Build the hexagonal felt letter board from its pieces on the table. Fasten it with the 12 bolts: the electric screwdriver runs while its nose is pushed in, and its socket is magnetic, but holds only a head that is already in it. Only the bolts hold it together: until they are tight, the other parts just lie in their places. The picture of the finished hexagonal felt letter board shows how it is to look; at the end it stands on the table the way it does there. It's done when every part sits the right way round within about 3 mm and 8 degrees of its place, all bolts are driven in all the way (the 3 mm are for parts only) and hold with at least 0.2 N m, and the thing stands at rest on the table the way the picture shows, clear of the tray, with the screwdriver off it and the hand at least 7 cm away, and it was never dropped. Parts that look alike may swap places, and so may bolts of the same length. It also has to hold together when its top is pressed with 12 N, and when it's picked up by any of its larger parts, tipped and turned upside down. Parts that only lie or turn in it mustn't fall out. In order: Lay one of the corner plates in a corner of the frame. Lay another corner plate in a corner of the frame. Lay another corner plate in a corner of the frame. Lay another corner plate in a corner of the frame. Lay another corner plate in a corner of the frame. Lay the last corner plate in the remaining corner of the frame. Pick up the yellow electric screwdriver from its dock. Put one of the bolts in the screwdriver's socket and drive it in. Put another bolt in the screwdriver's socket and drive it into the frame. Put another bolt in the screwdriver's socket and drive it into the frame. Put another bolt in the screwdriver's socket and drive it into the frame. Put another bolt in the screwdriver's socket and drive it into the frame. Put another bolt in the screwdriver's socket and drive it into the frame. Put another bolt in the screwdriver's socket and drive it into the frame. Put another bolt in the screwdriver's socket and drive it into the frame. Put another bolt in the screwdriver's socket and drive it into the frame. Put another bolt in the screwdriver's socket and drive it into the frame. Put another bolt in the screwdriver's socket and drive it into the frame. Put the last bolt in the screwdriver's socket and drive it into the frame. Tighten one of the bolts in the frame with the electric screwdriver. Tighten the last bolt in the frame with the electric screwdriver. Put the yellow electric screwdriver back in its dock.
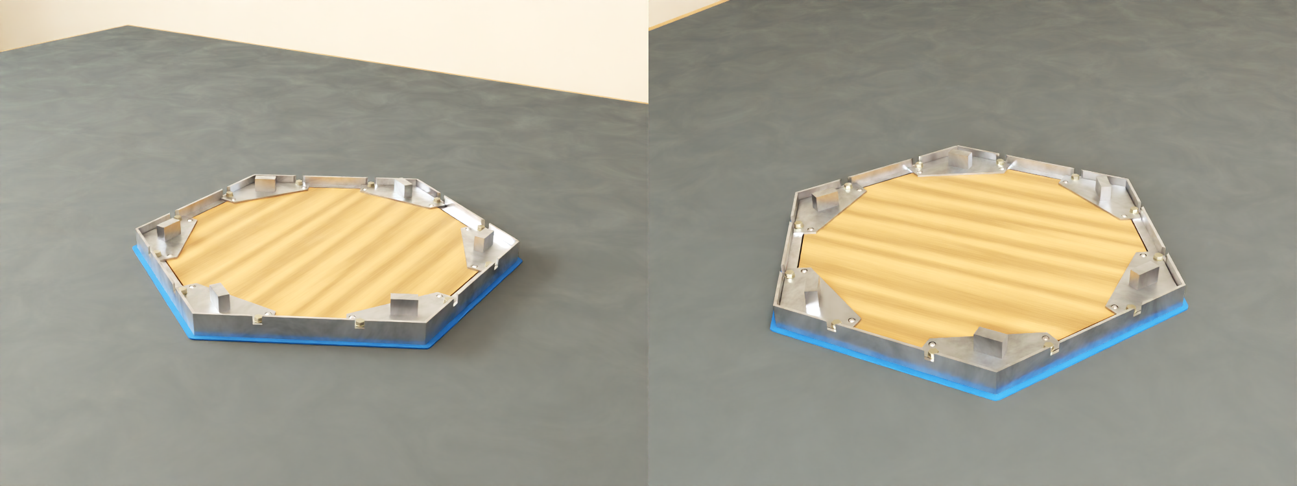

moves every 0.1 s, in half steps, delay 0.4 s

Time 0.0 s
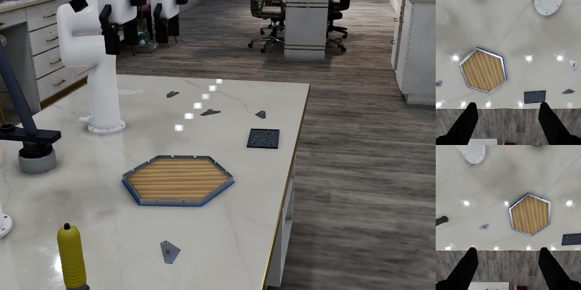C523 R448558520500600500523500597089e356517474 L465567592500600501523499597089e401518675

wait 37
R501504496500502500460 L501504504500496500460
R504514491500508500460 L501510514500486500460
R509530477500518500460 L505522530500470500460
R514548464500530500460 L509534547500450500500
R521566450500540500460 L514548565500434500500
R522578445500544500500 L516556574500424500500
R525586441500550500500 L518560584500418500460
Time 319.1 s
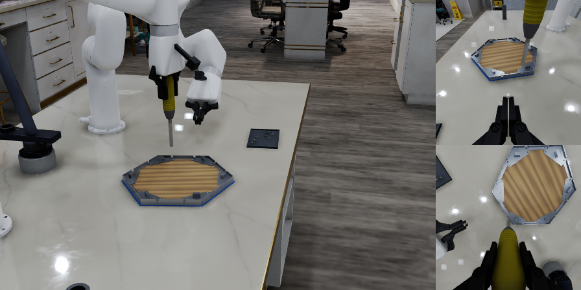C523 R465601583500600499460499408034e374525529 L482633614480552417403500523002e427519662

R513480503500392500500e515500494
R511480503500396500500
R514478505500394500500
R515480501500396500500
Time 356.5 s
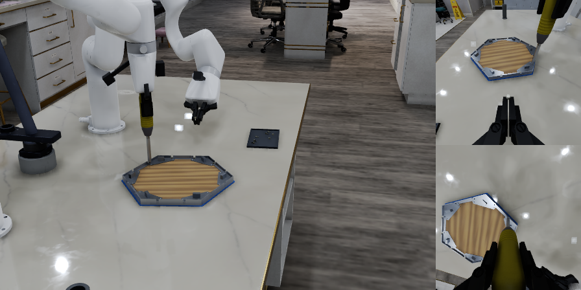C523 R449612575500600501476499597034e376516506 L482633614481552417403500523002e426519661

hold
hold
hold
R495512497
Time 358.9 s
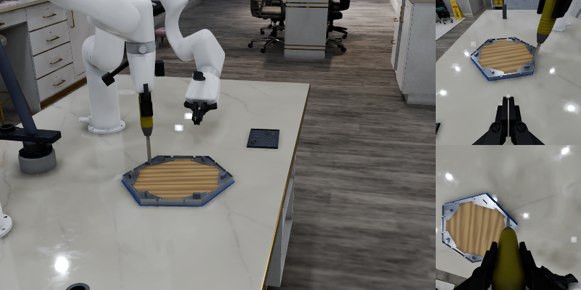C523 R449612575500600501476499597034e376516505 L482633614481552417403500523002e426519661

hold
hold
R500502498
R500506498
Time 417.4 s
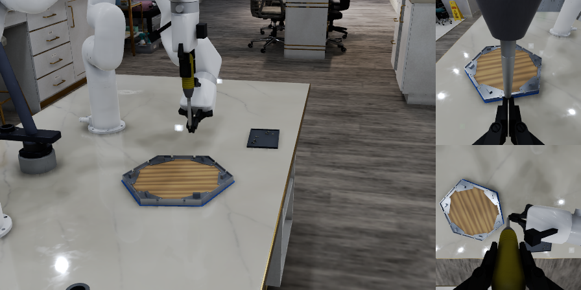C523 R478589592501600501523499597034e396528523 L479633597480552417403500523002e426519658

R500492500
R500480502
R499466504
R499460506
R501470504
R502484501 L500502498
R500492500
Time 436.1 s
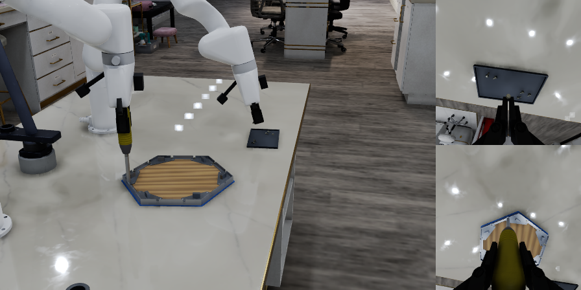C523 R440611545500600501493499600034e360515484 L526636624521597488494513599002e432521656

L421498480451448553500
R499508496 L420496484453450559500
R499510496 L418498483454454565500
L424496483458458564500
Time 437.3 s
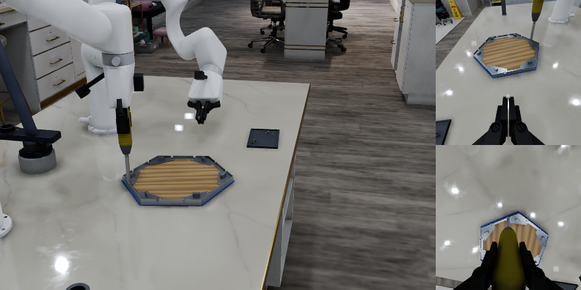C523 R440612545499600501493499600034e360515484 L484633615482554418403504524002e426519664

R497508495
hold
R497508497
R498510499498500500500
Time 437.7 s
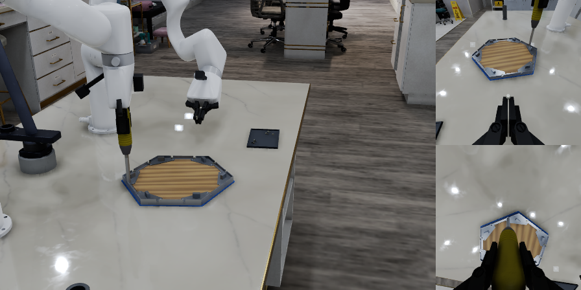C523 R440612545500600501493499600034e360515484 L483633615480552417403500523002e427520665

hold
R500510498
R500506498
R500498498500500498500
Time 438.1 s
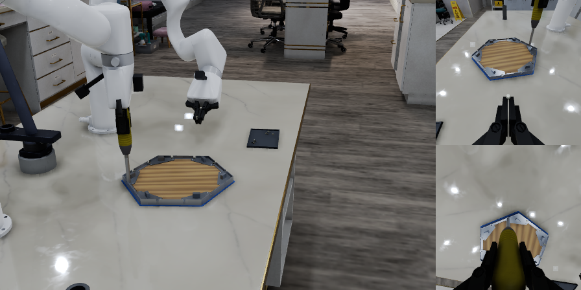C523 R440612544500600501493499600034e360515484 L483633615480552417403500523002e427520665

R500496498
R500496500
hold
hold
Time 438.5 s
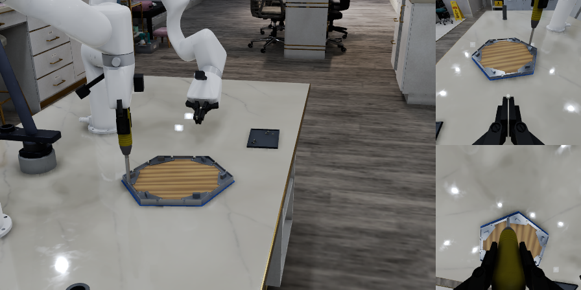C523 R440612544499600501493499600034e360515484 L483633615480552417403500523002e427520665

hold
hold
hold
hold
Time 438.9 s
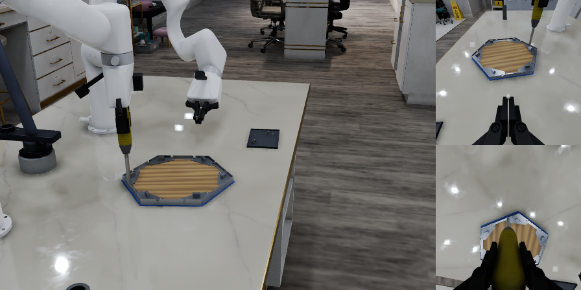C523 R440611544500600501492499600034e359515484 L483633615480552417403500523002e427520665

hold
hold
hold
R501496498500520498500
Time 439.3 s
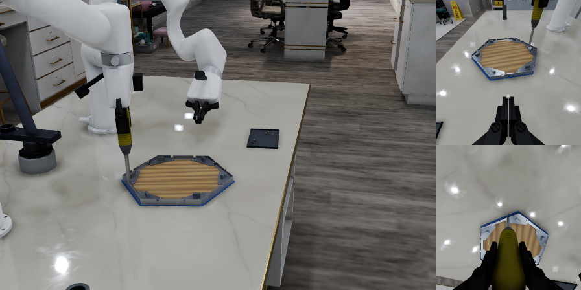C523 R440611544500600501492499600034e360515484 L483633615480552417403500523002e427520665

R500496498500562498500
R500496498500594500500
R500496500498606500500
R500496500498610500500
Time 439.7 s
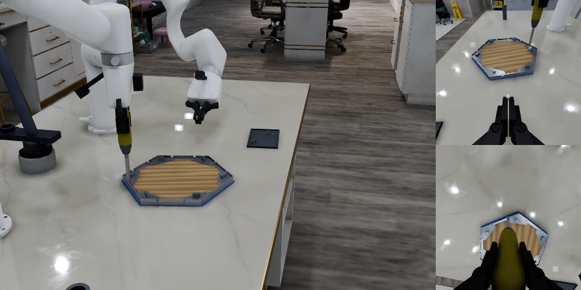C523 R440611544500600501498499600034e359515484 L483633615480552417403500523002e427520665

R500496500498606500500
R500496498500610500500
R500496498498610500500
R498496500498608500500
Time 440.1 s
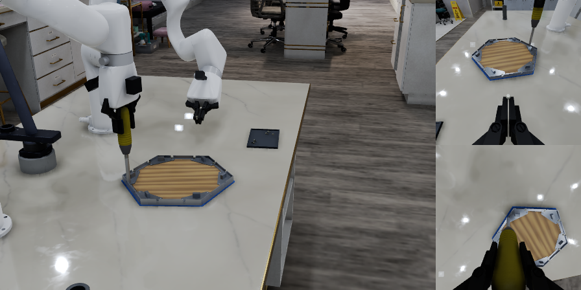C523 R440611544501600501558499581034e358515485 L483633615480552417403500523002e427520665

R500496500498608500500
R498496500498610500500
R498496499498608500500
R498496499498608500500
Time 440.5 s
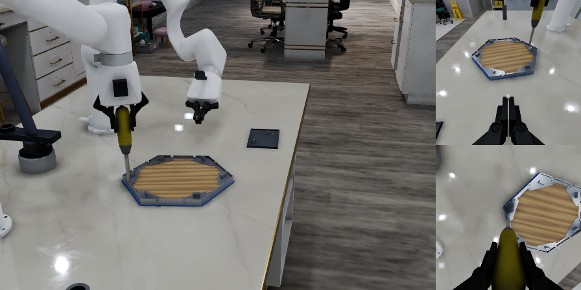C523 R440611544501600500599499515034e356515487 L483633615480552417403500523002e427520665

R500498498498610500500
R500498500498610500500
R500496500498608500500
R500496500498608500500
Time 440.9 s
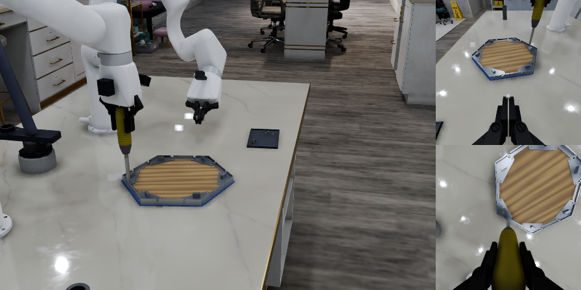C523 R440611544501600500579499439034e355515490 L483633615480552417403500523002e427520665

R500496500498608500500
R500496500500610500500e499500506
R500496500500610500500
R500496500498606500500
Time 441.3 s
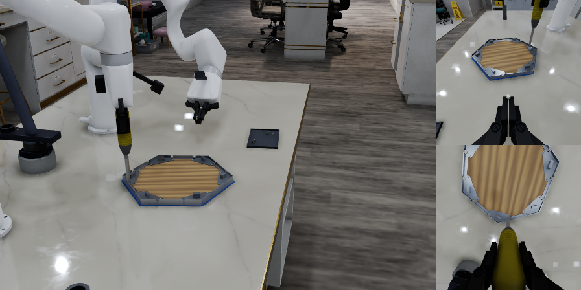C523 R440612544500600499500499400034e353515493 L483633615480552417403500523002e427520665

R500496500498610500500
R500496500500608500500
R500496500498608500500
R500496500498608500500
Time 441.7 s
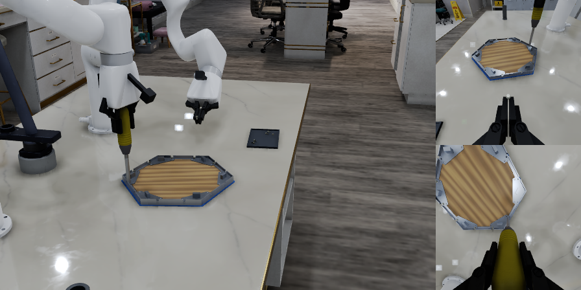C523 R440612544499600500428500431034e352515494 L483633615480552417403500523002e427520665

R502496500500608500500
R500496500500586500500
R500498500498546500500
R500506500
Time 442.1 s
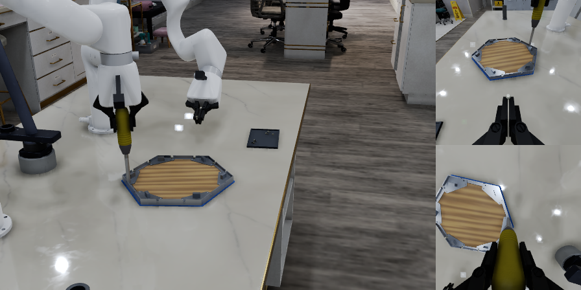C523 R439612544499600500400499495034e351516497 L483633615480552417403500523002e427520665

R500516498
R499516496500500500500
R499500496
R500490498
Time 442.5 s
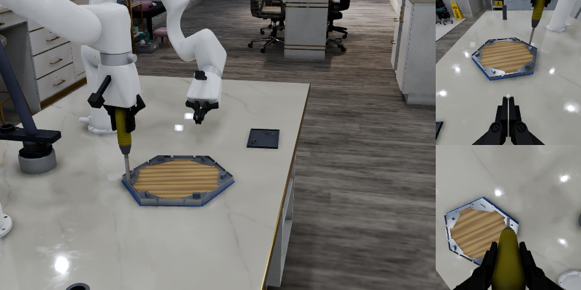C523 R439612544500600501410499543034e349516499 L483633615480552417403500523002e427520665

hold
hold
hold
hold
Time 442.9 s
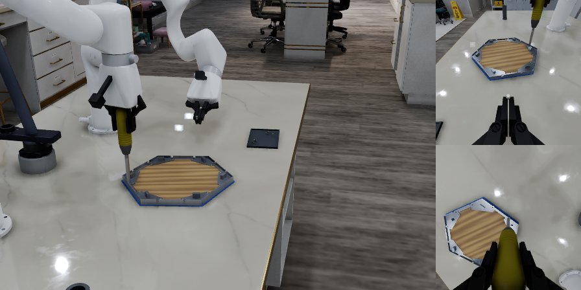C523 R439612544499600501410499543034e350516499 L483633615480552417403500523002e427520665

hold
hold
hold
hold
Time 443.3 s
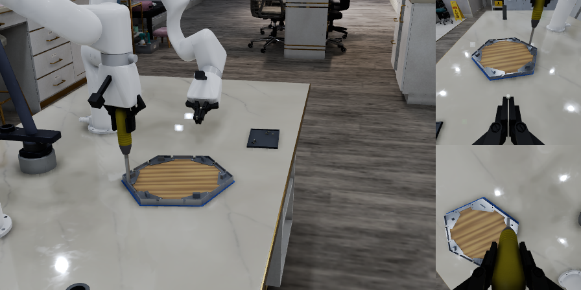C523 R439612544499600501410499543034e350516499 L483633615480552417403500523002e427520665

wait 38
R502496500
R502492500
R502486500500496498500
R500482500500486498500
R498486500498466500500
R500492498498444500500
R502492500500422500500
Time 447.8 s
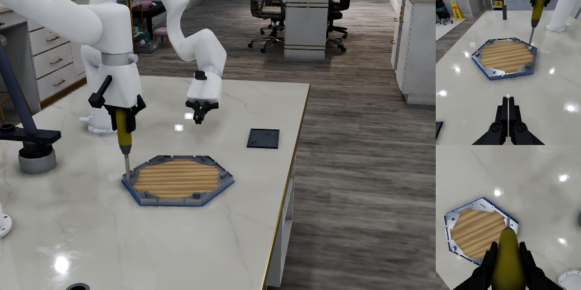C523 R440611544499600501410498543034e350516499 L483633615480552417403500523002e427520665

R500492502500406500500
R500492500500398500500
R498492500500396500500
R500492500500396500500
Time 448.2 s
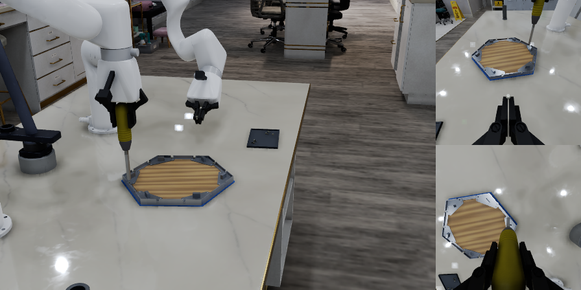C523 R440609544500600500401500513034e349516498 L483633615480552417403500523002e427520665

R500490502500396500500
R500490502500396500500
R499490502500394500500
R498492500500398500500
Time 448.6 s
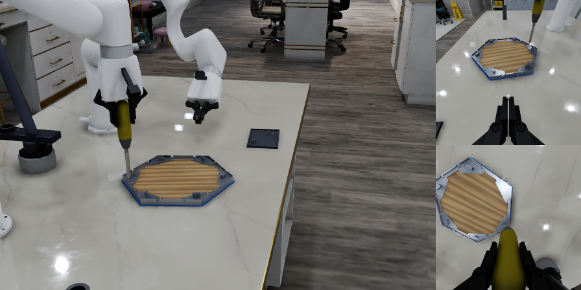C523 R440607544499600500425499434034e351516494 L483633615480552417403500523002e427520665

R500490500500396500500
R502490500500396500500
R502490500500396500500
R500492500500396500500
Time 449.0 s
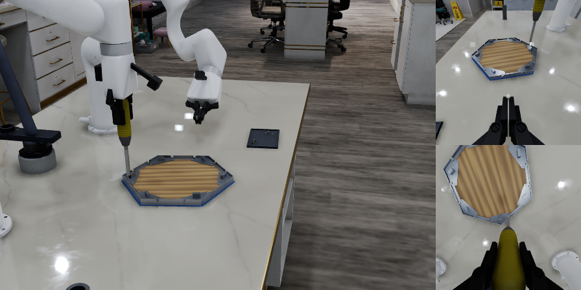C523 R440606544500600499492499400034e352516492 L483633615480552417403500523002e427520665

R500492500500398500500
R500490500500396500500
R498490499500396500500
R500488502500394500500
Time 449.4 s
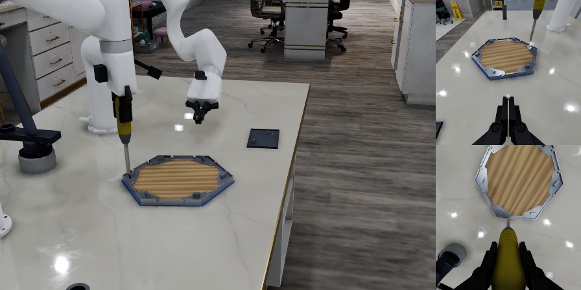C523 R441604544500600499556499417034e352515490 L483633615480552417403500523002e427520665

R505488505500396500500
R520484522500404500500
R540476546500416500500
R556468569500426500500
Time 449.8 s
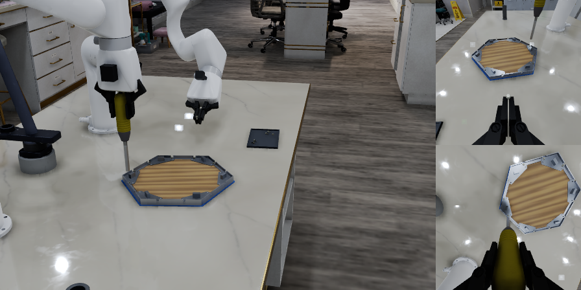C523 R440602545501600500598499480034e353515487 L483633615480552417403500523002e427520665

R565464575500438500500
R569464580500444500500 L499500494
R571466582500446500500 L496500484
R570466584501446498500 L490500467
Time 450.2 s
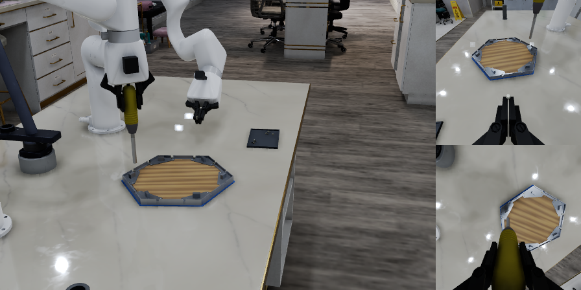C523 R446599551501600500589500546034e359515489 L483633615480552417403500523002e427520665

R566466579501448498500 L483500448
R562468578501450498500 L481500439
R560476576500454500500 L484500442
R550488570500464500500 L490500457
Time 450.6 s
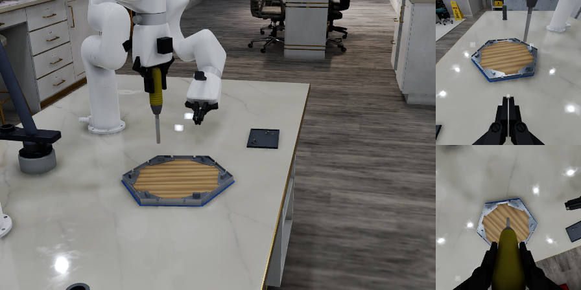C523 R460592568500600500562500579034e375515501 L482633612480552417403500523002e427520665

R537498561502478500500e543538551 L492498469
R523504546501490498500 L496500484
R514502532
R506502515
